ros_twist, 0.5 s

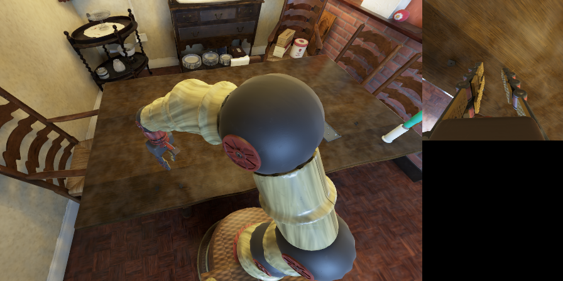R 432 278 858, 0 -1 -100, 67 -74 1, 33. Base. Camera 45 178 1524, 56 -13 -82, -22 -97 0

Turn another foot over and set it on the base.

twist: {linear: {x: -0.112, y: 0.138, z: -0.072}, angular: {x: -0.01, y: -0.02, z: 0.60}}
gripper: {position: 0.033}
cmd_vel: {linear: {x: 0.000, y: 0.000}, angular: {z: 0.000}}
